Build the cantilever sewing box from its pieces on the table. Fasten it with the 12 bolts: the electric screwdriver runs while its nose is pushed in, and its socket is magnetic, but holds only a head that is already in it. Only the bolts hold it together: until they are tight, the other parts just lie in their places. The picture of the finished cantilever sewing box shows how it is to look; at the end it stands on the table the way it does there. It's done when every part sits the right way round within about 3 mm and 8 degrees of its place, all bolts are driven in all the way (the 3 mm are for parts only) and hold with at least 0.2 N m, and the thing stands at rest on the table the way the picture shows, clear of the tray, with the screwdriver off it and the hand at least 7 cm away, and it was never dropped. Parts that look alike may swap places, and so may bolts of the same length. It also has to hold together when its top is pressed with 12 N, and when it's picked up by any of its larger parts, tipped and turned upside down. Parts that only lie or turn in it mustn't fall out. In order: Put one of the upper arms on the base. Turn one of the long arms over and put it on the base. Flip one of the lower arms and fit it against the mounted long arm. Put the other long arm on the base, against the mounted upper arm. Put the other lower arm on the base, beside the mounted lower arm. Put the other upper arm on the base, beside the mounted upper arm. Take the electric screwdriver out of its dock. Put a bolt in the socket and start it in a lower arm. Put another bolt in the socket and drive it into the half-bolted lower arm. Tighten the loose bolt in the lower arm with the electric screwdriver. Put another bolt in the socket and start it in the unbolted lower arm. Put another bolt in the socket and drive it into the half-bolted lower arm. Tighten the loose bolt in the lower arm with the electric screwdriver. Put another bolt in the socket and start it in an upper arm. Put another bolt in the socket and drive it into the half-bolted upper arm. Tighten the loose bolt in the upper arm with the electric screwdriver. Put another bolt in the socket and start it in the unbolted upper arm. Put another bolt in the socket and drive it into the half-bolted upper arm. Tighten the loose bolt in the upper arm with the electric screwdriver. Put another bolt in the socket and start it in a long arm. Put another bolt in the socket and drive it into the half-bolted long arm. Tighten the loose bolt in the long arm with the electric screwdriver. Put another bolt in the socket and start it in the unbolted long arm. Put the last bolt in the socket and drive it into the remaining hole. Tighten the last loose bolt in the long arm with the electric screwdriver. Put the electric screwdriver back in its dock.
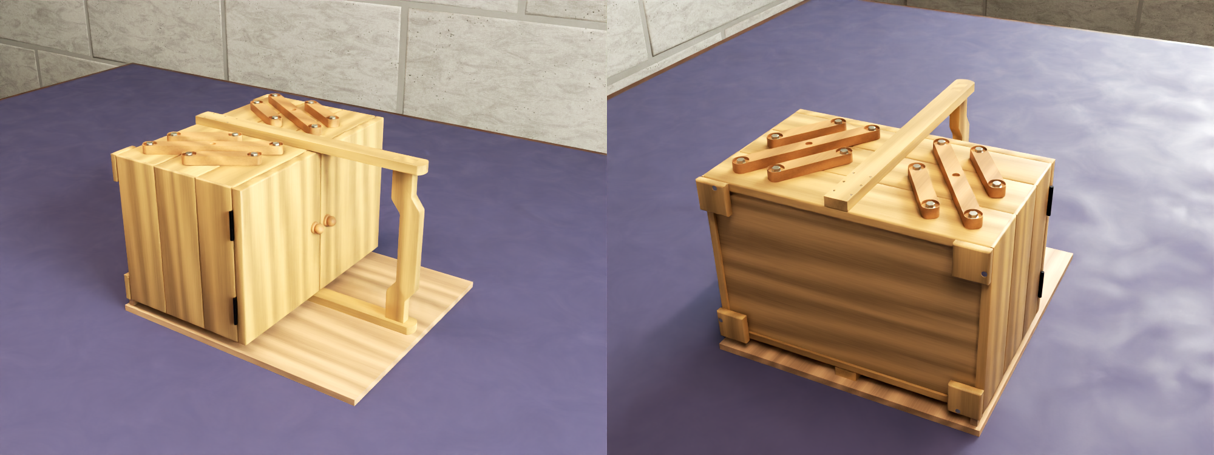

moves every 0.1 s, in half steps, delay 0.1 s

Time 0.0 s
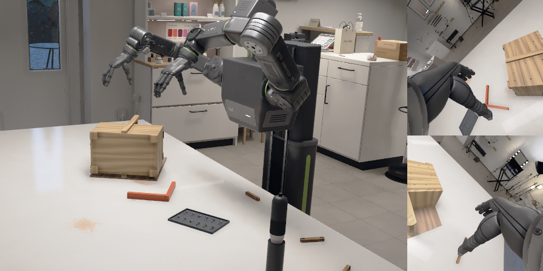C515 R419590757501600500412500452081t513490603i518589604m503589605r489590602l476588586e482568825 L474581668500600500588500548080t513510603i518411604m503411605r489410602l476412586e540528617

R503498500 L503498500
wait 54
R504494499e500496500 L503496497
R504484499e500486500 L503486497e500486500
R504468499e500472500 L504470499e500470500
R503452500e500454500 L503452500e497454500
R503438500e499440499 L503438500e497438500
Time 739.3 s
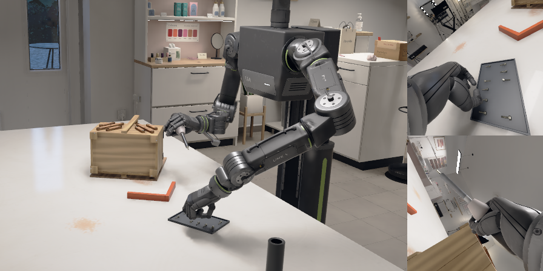C515 R472616681416544469483423438000t514540602i518546604m504529599r489539603l477538591e522616784 L501653584499597522600500502003t514472590i515449592m505464562r492466555l482467550e588575588

R487436515520468530500m500498498 L501498499500498500500
R487436515522468532500
R487434515522468532500
R487434515522466532500m500499499
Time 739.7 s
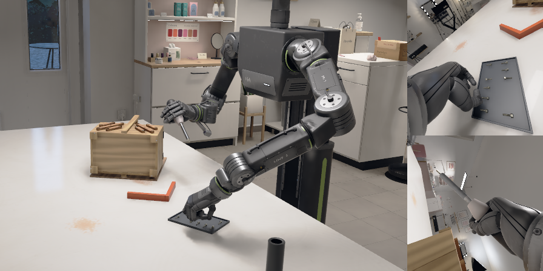C515 R470605683415533458508431428000t514540602i518546604m504529598r489539603l477538591e509608793 L501653584499597523600500503003t514472590i515449592m505464562r492466555l482467550e588575588

R487436515520466530500
R485436514520468530500
R485436514522468532500
R484434515522468532500
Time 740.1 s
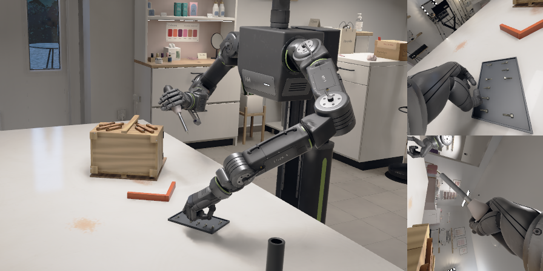C515 R467595684419524446533443425000t514540602i518546604m504529598r489539603l477538591e498595800 L501653584499597522600500503003t514472590i515449592m505464562r492466555l482467550e588575588

R484432515522468532500
R484432515520466530500
R484432515520466530500
R481436515522468532500
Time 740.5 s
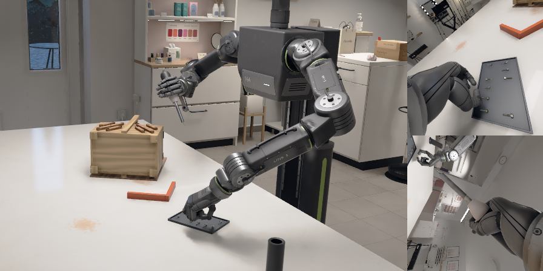C515 R465584686427517434556460427000t514540602i518546604m504529598r489539603l477538591e490580806 L501653584499597522600500503003t514472590i515449592m505464562r492466555l482467550e588575588

R477446516522468532500
R471460519522468532500
R465478525523468530500
R458496531523468530500e514538492
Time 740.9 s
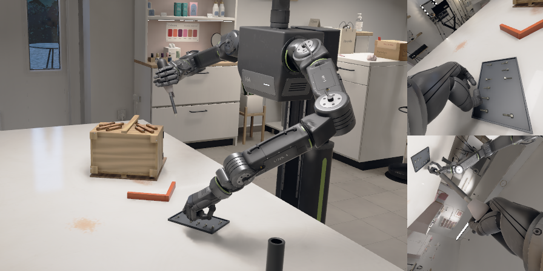C515 R461577688437514423574481436000t514540602i518546604m504529598r489539603l477538591e490575808 L501653584499597522600500503003t514472590i515449592m505464562r492466555l482467550e588575588

R452510537523468530500
R449520540520468530500
R448526538520470530500
R452526534519472526500
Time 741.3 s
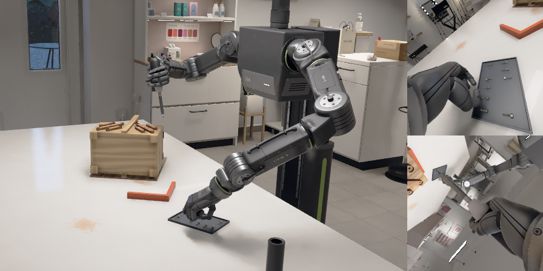C515 R453579693450513414586503450000t514540602i518546604m504529598r489539603l477538591e491581806 L501653584499597522600500503003t514472590i515449592m505464562r492466555l482467550e588575588

R460526527516476523500
R470524520514482517500
R483520514510488510500
R491514508505494506500
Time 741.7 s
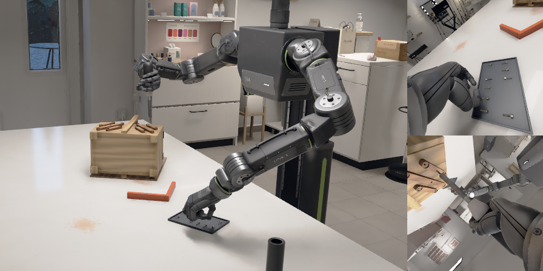C515 R447583697459515410591516461000t514540602i518546604m504529598r489539603l477538591e488582803 L501653584499597522600500503003t514472590i515449592m505464562r492466555l482467550e588575588

R498508504m500499500l500499499
hold
R503500503503500500500
Rm500499499
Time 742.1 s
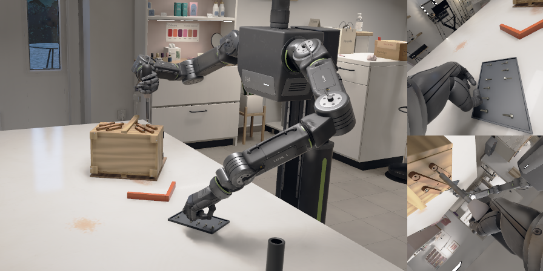C515 R447585697460515410591517462000t514540602i518546604m504530599r489539603l478539590e488582803 L501653584499597522600500503003t514472590i515449592m505464562r492466555l482467550e588575588

hold
R503498500
hold
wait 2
Rl499499500
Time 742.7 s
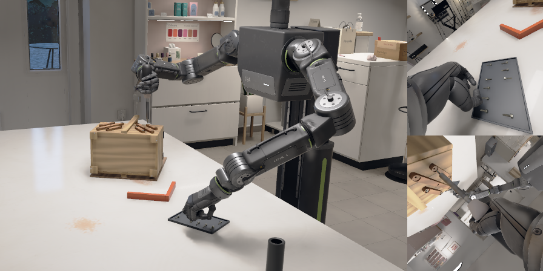C515 R447585697460516410591518462000t514540602i518546604m504529599r489539603l477539590e488582803 L501653584499597522600500503003t514472590i515449592m505464562r492466555l482467550e588575588

Rm500498499
hold
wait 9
Rm501498498
hold
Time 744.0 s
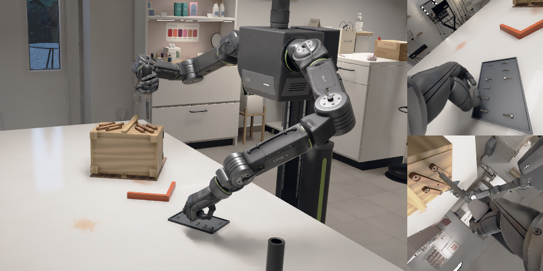C515 R447585697460516410591518462000t514540602i518546604m504529599r489539603l477539590e488582803 L501653584499597522600500503003t514472590i515449592m505464562r492466555l482467550e588575588

hold
R503500500t505517492m500497498
R503502500
R503504500
R503504503m500499499
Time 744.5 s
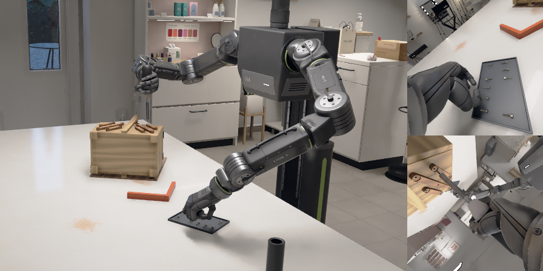C515 R447585697460516410591518462000t514540602i518546604m505528598r489539603l477539590e488582803 L501653584499597522600500503003t514472590i515449592m505464562r492466555l482467550e588575588

R503504503
hold
hold
R503500500
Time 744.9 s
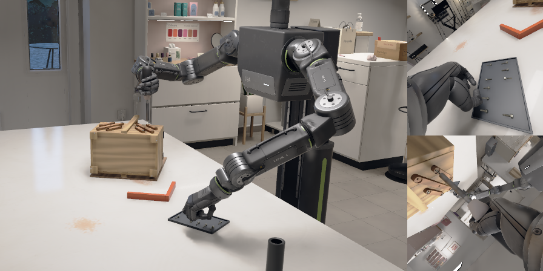C515 R447586697460516410591518462000t514540602i518546604m505529598r489539603l477539590e488583803 L501653584499597522600500503003t514472590i515449592m505464562r492466555l482467550e588575588

R503502500
hold
hold
R503500503
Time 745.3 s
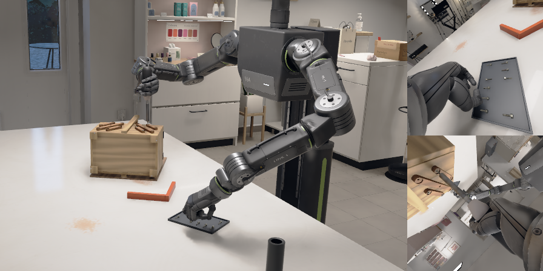C515 R447586697460516410591518462000t514540602i518546604m505529598r489539603l477539590e488583802 L501653584499597522600500503003t514472590i515449592m505464562r492466555l482467550e588575588

hold
R501498501
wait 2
Ri499484492
hold
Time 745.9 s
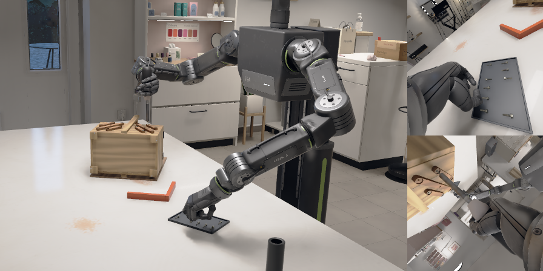C515 R447587697460516410591518462000t514540602i518546604m505529598r489539603l477539590e488583802 L501653584499597522600500503003t514472590i515449592m505464562r492466555l482467550e588575588

Rl499499500
Ri501485493
Rm500499500
Ri502486494
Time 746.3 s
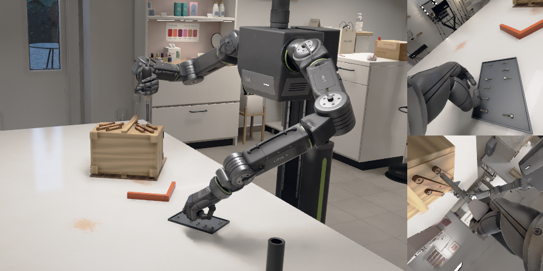C515 R447587697460516410591518462000t514539602i514546604m505529598r489539603l477539591e488583802 L501653584499597522600500503003t514472590i515449592m505464562r492466555l482467550e588575588

Rl499498500
hold
Ri501484493
Ri500484492
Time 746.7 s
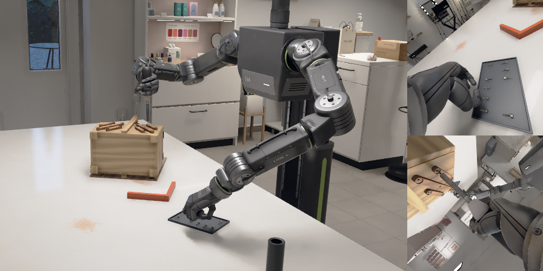C515 R447586697460516410591518462000t514540602i516547604m504529599r489539603l476540591e488583802 L501653584499597522600500503003t514472590i515449592m505464562r492466555l482467550e588575588

Rt504517492i501484493m500499499
Ri502485493
Ri499483492
R503496503
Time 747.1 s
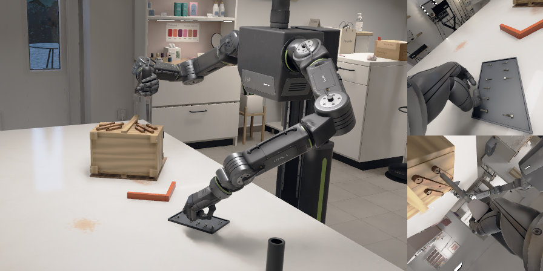C515 R447586697460516410591518462000t515540602i517547604m504529598r489539603l476540591e488583802 L501653584499597522600500503003t514472590i515449592m505464562r492466555l482467550e588575588

R503494503l500498499
Rt503516492
R501494501
Rl500498499
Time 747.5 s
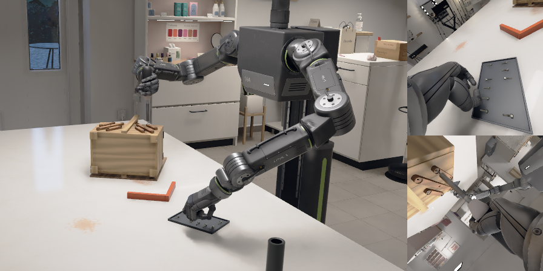C515 R447586697460516410591518462000t515540602i518546604m504529598r489539603l477539591e488583803 L501653584499597522600500503003t514472590i515449592m505464562r492466555l482467550e588575588

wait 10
Ri498483491
R504498502
R504498499
R504500499
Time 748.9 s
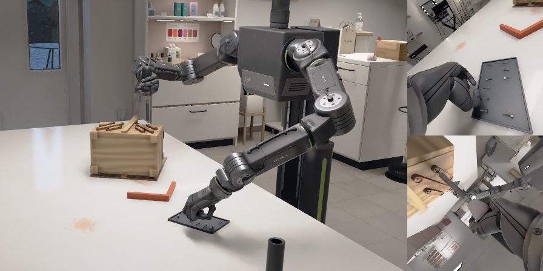C515 R447586697460516410591518462000t514540602i519546604m504529598r489539603l477539590e488583803 L501653584499597522600500503003t514472590i515449592m505464562r492466555l482467550e588575588

R504500499
R503502500
R503502500
hold
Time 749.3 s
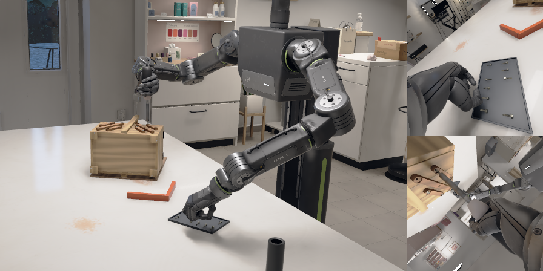C515 R447586697460516410591518462000t514540602i519546604m504529598r489539603l477539590e488583802 L501653584499597522600500503003t514472590i515449592m505464562r492466555l482467550e588575588

hold
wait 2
Ri498483491
Rl500498499
Ri498484492
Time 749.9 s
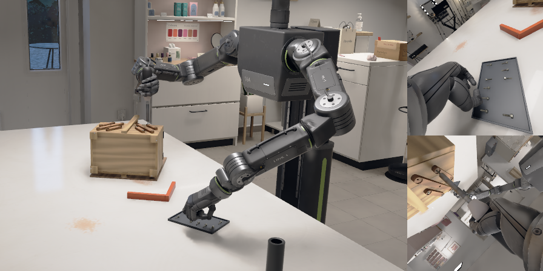C515 R447587697460516410591518462000t514540602i517546604m504529598r489539603l477539590e488583802 L501653584499597522600500503003t514472590i515449592m505464562r492466555l482467550e588575588

Ri500485493
R503500503l499499500
Ri498483491
R504500502
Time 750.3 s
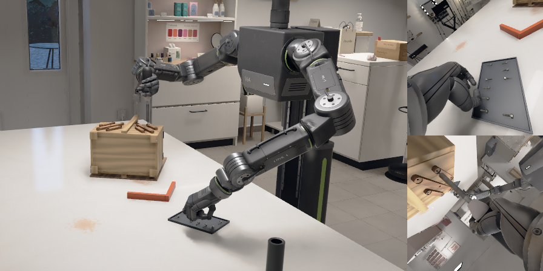C515 R447587697460516410591518462000t514540602i518546604m504529598r489539603l477539590e488583802 L501653584499597522600500503003t514472590i515449592m505464562r492466555l482467550e588575588

R503500500
R503500500i498484492
R501500501
hold
R503500503i498483491
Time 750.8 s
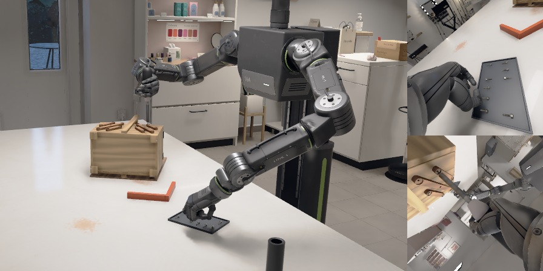C515 R447587697460516410591518462000t514540601i519545604m504529598r489539603l477539590e488583802 L501653584499597522600500503003t514472590i515449592m505464562r492466555l482467550e588575588

hold
Ri498483492
R501498501i500485493
R499498501t504517492
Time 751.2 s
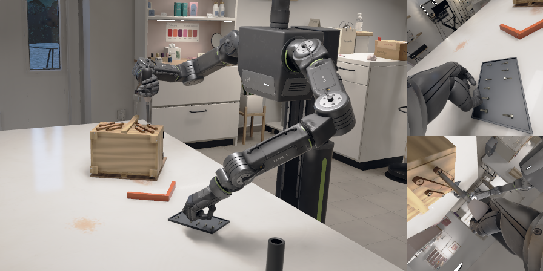C515 R447588697460516410591518462000t514540602i517546604m504529598r489539603l477539590e489583802 L501653584499597522600500503003t514472590i515449592m505464562r492466555l482467550e588575588

Ri498483491
R499498501i496482490
hold
R501500501i498483491
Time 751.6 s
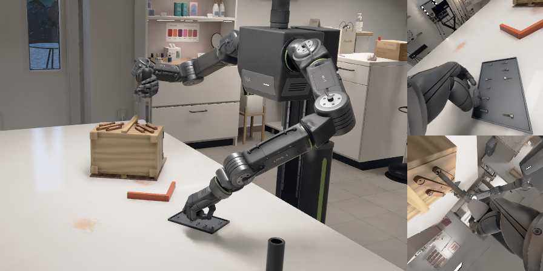C515 R446588697460516410591518462000t514540602i518545603m504529598r489539603l477539590e488583802 L501653584499597522600500503003t514472590i515449592m505464562r492466555l482467550e588575588

Ri499484492
R503502503i499485493
Ri500485493
R501502501
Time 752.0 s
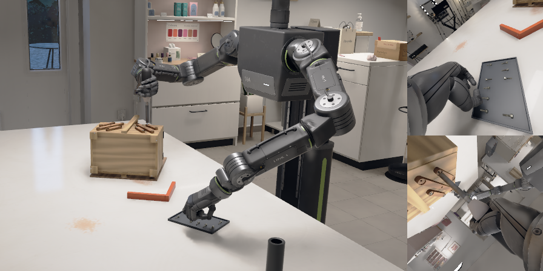C515 R446588697460516410591518462000t514540602i518546604m504529598r489539603l477539590e488584802 L501653584499597522600500503003t514472590i515449592m505464562r492466555l482467550e588575588

Ri498483491
R501498501
Ri499483492
Ri500485493
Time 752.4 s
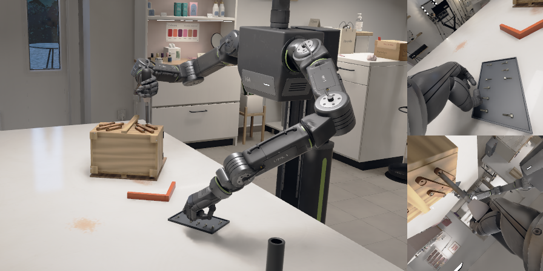C515 R446588697460516410591518462000t514540602i516546604m504529598r489539603l477539590e488584802 L501653584499597522600500503003t514472590i515449592m505464562r492466555l482467550e588575588

hold
Ri501485493
hold
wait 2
R503498500
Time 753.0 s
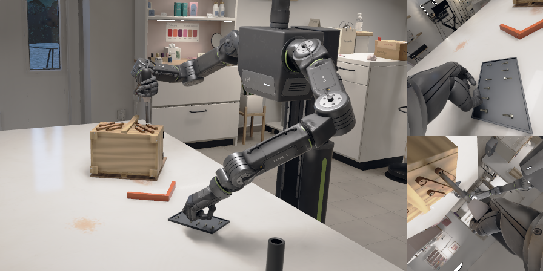C515 R446588697460516410591518462000t514540602i515547604m504529598r489539603l477539590e488584802 L501653584499597522600500503003t514472590i515449592m505464562r492466555l482467550e588575588

Rl499499500
Rt503517492
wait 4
Rm501500500
hold
Rm500499499
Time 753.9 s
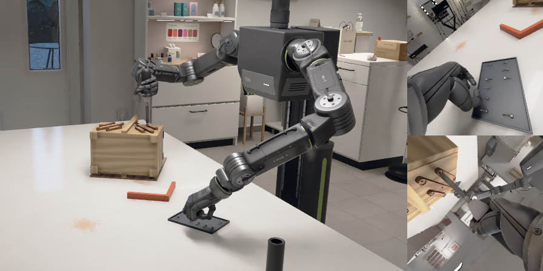C515 R446588697460516410591518462000t514540602i515547604m505529598r489539603l476539591e488584802 L501653584499597522600500503003t514472590i515449592m505464562r492466555l482467550e588575588

Rm500497498
hold
Rm500499500
Rt503517492
Rl499498500
Rt502517492
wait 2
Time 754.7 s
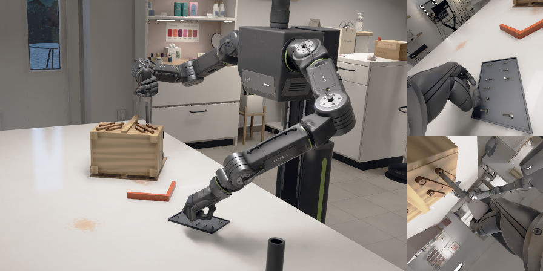C515 R446588697460516410591518462000t513540602i515547604m505529599r489539603l476540591e488584802 L501653584499597522600500503003t514472590i515449592m505464562r492466555l482467550e588575588

hold
hold
hold
hold
hold
Rt502516492
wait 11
R503500503t501516493i502484493
hold
hold
Rt502517492
hold
hold
hold
hold
hold
R501496501
R501494501t501517492
R504492502m500500499
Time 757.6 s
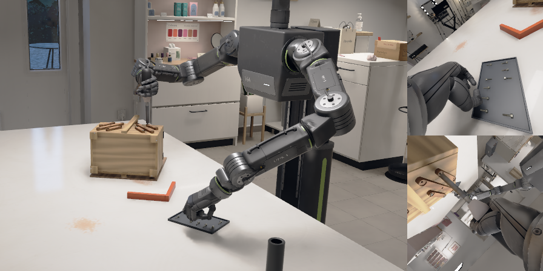C515 R446588697460516410591518462000t513540602i514547604m505529599r489539603l476540591e488584802 L501653584499597522600500503003t514472590i515449592m505464562r492466555l482467550e588575588

R506492503
R506496503
Ri502484492m500500501
R504500502
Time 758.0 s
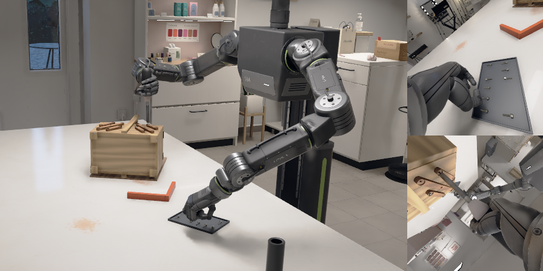C515 R447588697460516410591518462000t513540602i515547604m505530598r489539603l476540591e489583802 L501653584499597522600500503003t514472590i515449592m505464562r492466555l482467550e588575588

Rt501516492i500484493m500499500l501498499
R501502501t500515493i496488495l501497499
R501502501i496489495
Ri497487494m500499499
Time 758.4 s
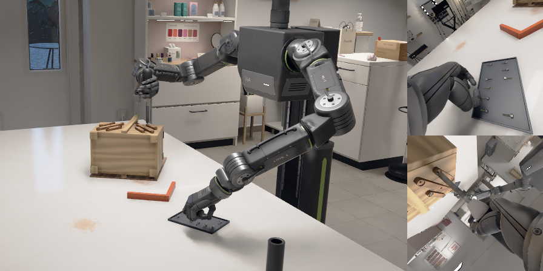C515 R447588697460516410591518462000t513541601i518546604m504530599r489539603l477540591e489584802 L501653584499597522600500503003t514472590i515449592m505464562r492466555l482467550e588575588

Rt501515493i499485493
Ri498486493
hold
Rt502516493i501485493
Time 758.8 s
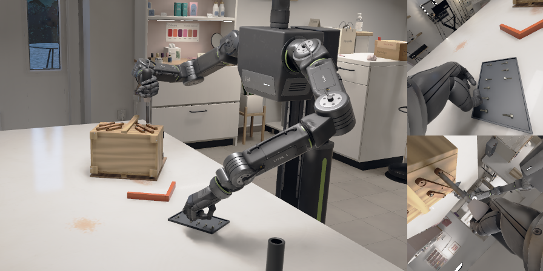C515 R447588697460516410591518462000t513540602i515546604m504530599r489539603l476539591e489583802 L501653584499597522600500503003t514472590i515449592m505464562r492466555l482467550e588575588

hold
hold
R501502501
R501504501i498487494
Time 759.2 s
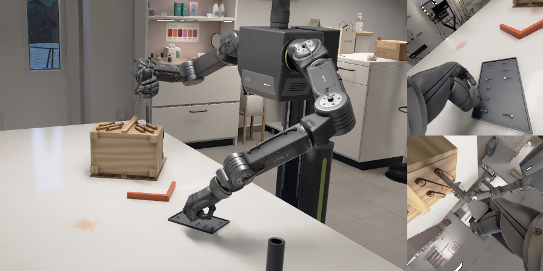C515 R447588697460516410591518462000t513540602i519545604m504530599r489539603l476539591e489583802 L501653584499597522600500503003t514472590i515449592m505464562r492466555l482467550e588575588

R501508501l502497499
R503508500
Ri499486494
hold
